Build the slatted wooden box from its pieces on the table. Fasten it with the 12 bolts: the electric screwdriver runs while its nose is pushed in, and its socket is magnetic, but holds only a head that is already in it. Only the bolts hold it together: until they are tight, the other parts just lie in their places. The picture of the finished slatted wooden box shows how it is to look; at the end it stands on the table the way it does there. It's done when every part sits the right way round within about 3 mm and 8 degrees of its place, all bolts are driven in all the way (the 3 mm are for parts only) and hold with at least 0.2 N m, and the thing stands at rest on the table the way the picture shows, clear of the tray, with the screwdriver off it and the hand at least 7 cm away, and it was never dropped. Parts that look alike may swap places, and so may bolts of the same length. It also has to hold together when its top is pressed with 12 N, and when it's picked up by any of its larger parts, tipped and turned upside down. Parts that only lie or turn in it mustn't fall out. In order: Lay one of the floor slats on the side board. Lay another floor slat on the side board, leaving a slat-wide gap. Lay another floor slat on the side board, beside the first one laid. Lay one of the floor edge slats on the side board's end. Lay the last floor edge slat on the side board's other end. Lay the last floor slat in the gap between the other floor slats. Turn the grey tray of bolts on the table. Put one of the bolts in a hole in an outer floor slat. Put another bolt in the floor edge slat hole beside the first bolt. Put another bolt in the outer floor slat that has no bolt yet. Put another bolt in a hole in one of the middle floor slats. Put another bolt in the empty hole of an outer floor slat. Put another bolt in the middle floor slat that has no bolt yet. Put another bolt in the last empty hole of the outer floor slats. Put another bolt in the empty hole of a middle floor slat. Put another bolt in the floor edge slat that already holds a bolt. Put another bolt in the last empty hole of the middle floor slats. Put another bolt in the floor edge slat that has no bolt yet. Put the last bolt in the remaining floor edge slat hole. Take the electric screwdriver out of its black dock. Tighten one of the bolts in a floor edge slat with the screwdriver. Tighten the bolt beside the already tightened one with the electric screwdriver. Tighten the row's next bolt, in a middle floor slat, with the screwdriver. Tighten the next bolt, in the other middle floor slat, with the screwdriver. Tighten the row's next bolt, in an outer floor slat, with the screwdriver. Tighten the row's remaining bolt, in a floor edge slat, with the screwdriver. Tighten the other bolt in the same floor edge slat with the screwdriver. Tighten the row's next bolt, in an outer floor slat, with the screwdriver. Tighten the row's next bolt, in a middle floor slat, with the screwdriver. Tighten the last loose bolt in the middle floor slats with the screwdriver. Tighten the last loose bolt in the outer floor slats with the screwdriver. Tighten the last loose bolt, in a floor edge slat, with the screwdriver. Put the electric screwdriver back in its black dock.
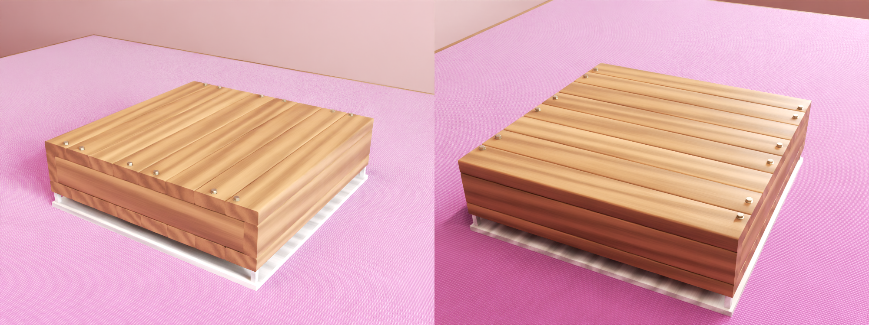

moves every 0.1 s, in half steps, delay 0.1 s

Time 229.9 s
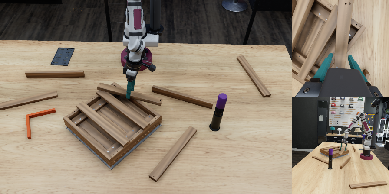C548 R479749477485598485524518595052

R500500500500500500460
R500500500500500500460
R500500500500500500460
R500500500500500500462
hold
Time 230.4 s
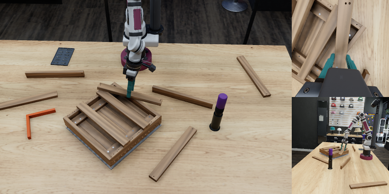C548 R479749477485598485524518595037

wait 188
R500492500
R500478500
R496464501502506498500
R490454508509518497500
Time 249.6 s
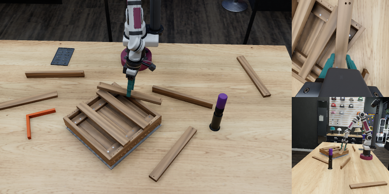C548 R479747477485598485524518595037

R485454514517530493500
R481464517524540488500
R477474516527548482500
R478480512530550481500
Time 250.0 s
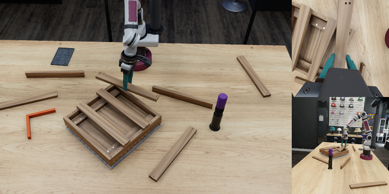C548 R476738480489599499544506590037

R478484510528548479500
R477486506525548476500
R477488502523548474500
R478490500521548471500
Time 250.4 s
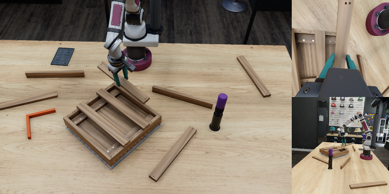C548 R470734482510597520572479566037

R476492496518548469500
R477492492514548466500
R476494488510546465500
R474496485508546465500
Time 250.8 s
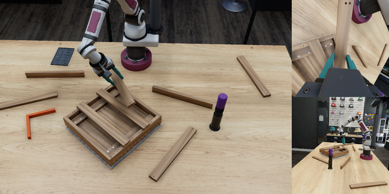C548 R465732482542588523582453532037

R475496483504546464500
R473498479500546464500
R472498475498548463500
R470500472496548463500
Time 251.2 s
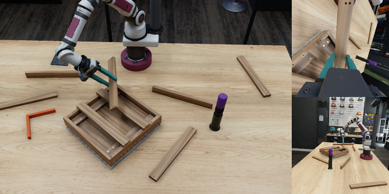C548 R460731478570571507571430502037

R469502470492546464500
R469504468490548466500
R468504464487548467500
R466508462483550469500
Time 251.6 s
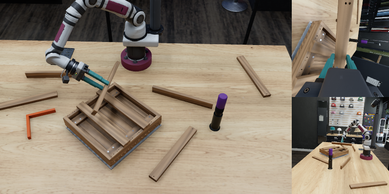C548 R453732472584549476546413484037

R464514461483548471500
R466518464482544475500
R473522469485536481500
R483524479490524488500
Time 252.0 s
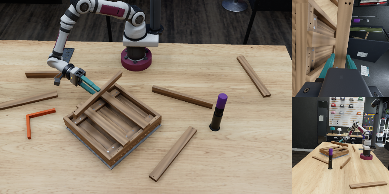C548 R446734463578525442519403485037

R492520488495512495500
R499510496
R502504500
hold
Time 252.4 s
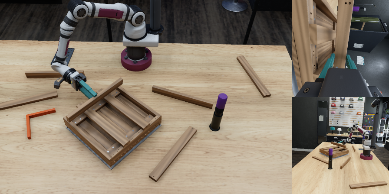C548 R443738460572517432512401488037

hold
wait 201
R500506500
R498516498500502500500
R498518498
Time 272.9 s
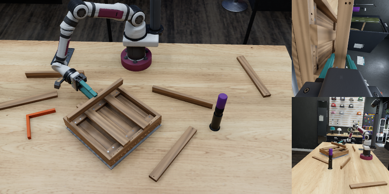C548 R443739460572518433513402488037

R498514500
R498512500
R498510500500500500515
R500506500500500500509
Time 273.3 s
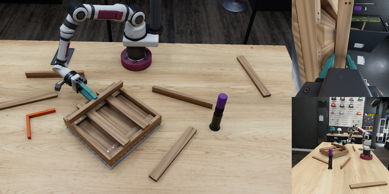C548 R443742460571518432512402488037

hold
hold
hold
hold
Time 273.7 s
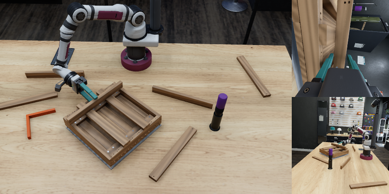C548 R443743460571518432512402488046

hold
hold
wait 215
R495498505
R485496516
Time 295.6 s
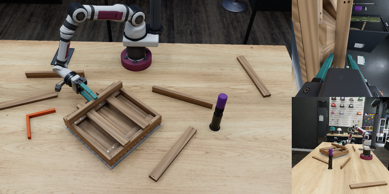C548 R443743460571518432512402488046

R473490524499496504500
R468484531496490511500
R473480528492480523500
R483478515486468534500
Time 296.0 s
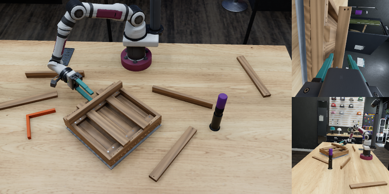C548 R437740466573521435519402490046

R493480507483460542496
R498484502482458544500
R500486500481458541495
R502488498479456539500
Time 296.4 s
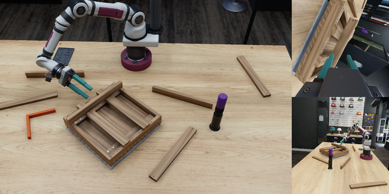C548 R435736467581538455548413512039

R504488499479456537497
R504488499478454535500
R503488496478454535497
R505490497478454535500
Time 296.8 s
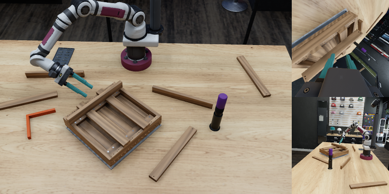C548 R436734467580555475560433544033

R507490497478452533497
R505490495478452533500
R505492495476452530497
R505492495477450528500
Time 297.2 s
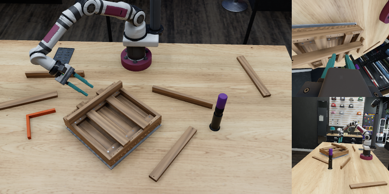C548 R437731466570571492552458574027

R507494495479450529500
R507494495479450529500
R507494495479450527500
R507494493481448527500
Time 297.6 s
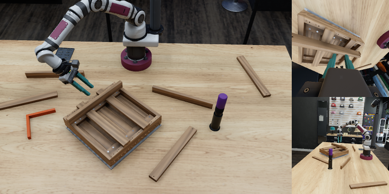C548 R438730465554584503525481595027

R507496493481448527503
R507496493481448525500
R507498493481446525496
R505498493483446525500
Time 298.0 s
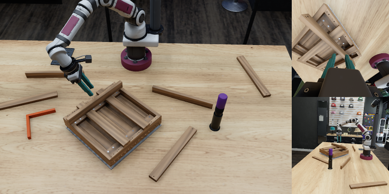C548 R440729463534594507488496599030

R507500493483446525500
R507502495485446526500
R507506495486448524500
R507510493488452522500
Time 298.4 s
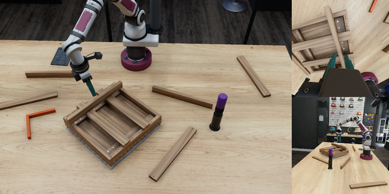C548 R441729462512599505449502586026

R507516495491460519500
R505520497494472511500
R502518498497486506500
hold
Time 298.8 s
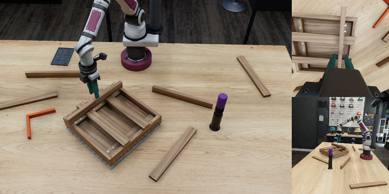C548 R443733461500600501428500570026

hold
R500500500500500500500
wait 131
R500512500
R500528502
R500534502
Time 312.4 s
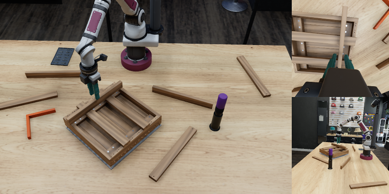C548 R443734460500600500428499569026

R498532502
R495518505
R490506510
R488500512
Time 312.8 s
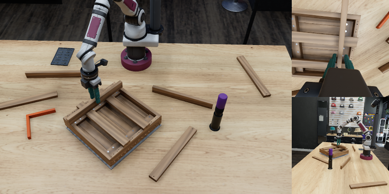C548 R442741461500600500428499569026

R488500512500500500504
R490502508
R493506505500500500511
R495508503
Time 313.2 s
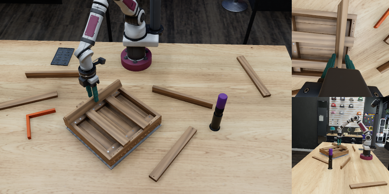C548 R440741464500600500428500569030

R498508502500500500507
R500508502
R500508502500500500510
R498508502
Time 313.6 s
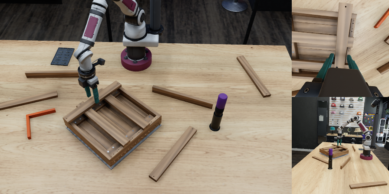C548 R439742464500600500428500569044

R498506502
R498502502
hold
R500500500
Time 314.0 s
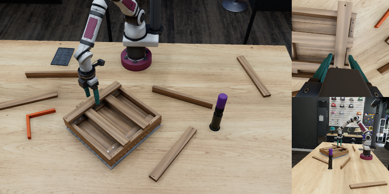C548 R439744464500600500428500569054

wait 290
R500502500
R502504498
R505504497500502502460
R502502498500502502460
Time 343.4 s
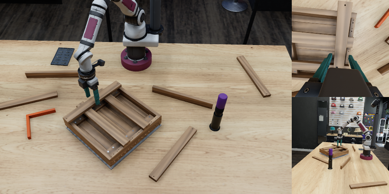C548 R439744464500600500428500569054

R500500500500500500460
hold
R500500500500500500461
hold
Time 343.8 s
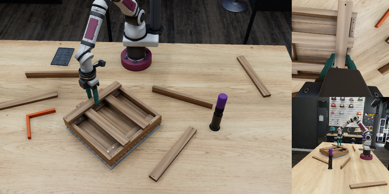C548 R439744464499600500428500570037

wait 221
R500494500
R500480500
R505466497500490500500
R516460491500470500500
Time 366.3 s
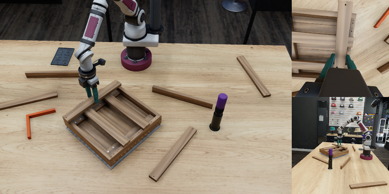C548 R440742464499600500428500569037

R525464484500454500500
R530476481500446498500
R532486481500442498500
R534492482500440500500
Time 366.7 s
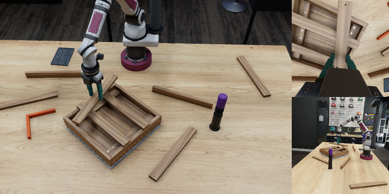C548 R445735461500600500408500539037

R534498482500440500500
R532500481498440498500
R532500479498440498500
R532504479500440500500
